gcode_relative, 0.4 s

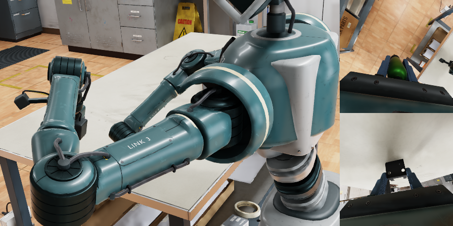R 529 -131 44, 24 -66 -71, 94 34 0, 51. L 373 329 306, 24 8 -97, 32 -95 0, 34. Base. Camera -282 857 776, 52 -75 -42, -84 -54 -7

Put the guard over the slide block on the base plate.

T1 G91 G1 X0.0 Y-0.3 Z4.0 A0.0 B0.0 C0.0 S41.7
T2 G91 G1 X0.0 Y0.0 Z0.0 A0.0 B0.0 C0.0 S0.0
